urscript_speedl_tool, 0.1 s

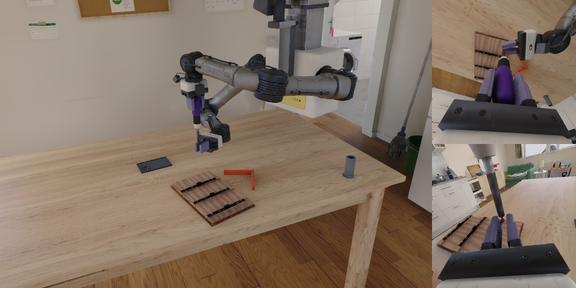R -96 626 1280, -56 0 -83, -83 0 56, 13. L -101 437 1277, -1 100 0, 80 0 61, 34. Base. Camera 763, -2 43 90, 100 4 0

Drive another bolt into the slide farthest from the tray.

speedl(in_tool([0.000, 0.000, 0.000, 0.00, 0.00, 0.00]), a=5) # right
rq_move(220) # right
speedl(in_tool([0.000, 0.000, 0.000, 0.00, 0.00, 0.00]), a=5) # left
rq_move(251) # left
set_base([0.000, 0.000, 0.00])
